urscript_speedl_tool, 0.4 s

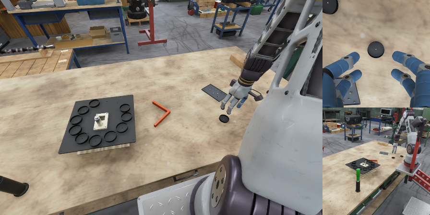R 351 507 464, -1 100 0, -83 0 -56, 57, tips 19 -37 147, 18 36 147, -18 36 147, -18 -36 147. Base. Head -16 48. Camera 614, 0 74 67, 100 0 0

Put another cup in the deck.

speedl(in_tool([0.032, -0.045, 0.141, 0.00, 0.00, 0.00]), a=5)
rq_move(139)
set_thumb([0.000, 0.000, 0.000])
set_index([0.000, 0.000, 0.000])
set_middle([0.000, 0.000, 0.000])
set_ring([0.000, 0.000, 0.000])
set_base([0.000, 0.000, 0.000])
set_head([0.00, 0.00])
